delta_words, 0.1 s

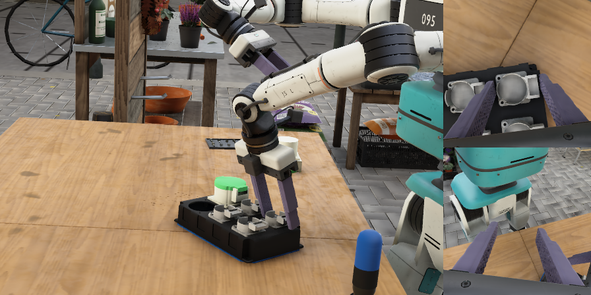R 187 309 1565, 74 58 -34, -41 0 -91, 60. L 149 538 1402, 29 94 20, 61 -2 -79, 69. Base. Camera 1363, 2 27 96, 100 -6 0

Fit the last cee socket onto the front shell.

R right 0 L up 2 near 1 tipaway 0 open 7 B500500500
